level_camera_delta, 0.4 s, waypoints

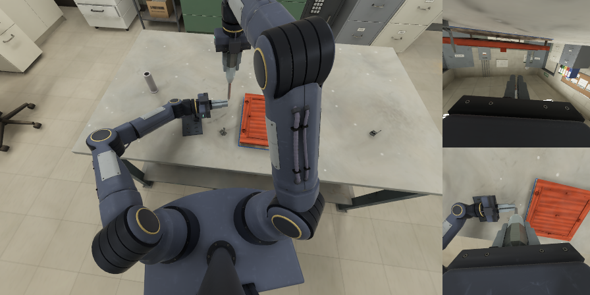R 35 406 534, -1 100 0, 99 1 14, 34. L 18 597 533, 99 0 14, -14 0 99, 4. Base. Camera 689, 0 89 45, 100 0 0

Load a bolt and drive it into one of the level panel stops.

R515495502500500500467 L500500500500500500503 B500500500
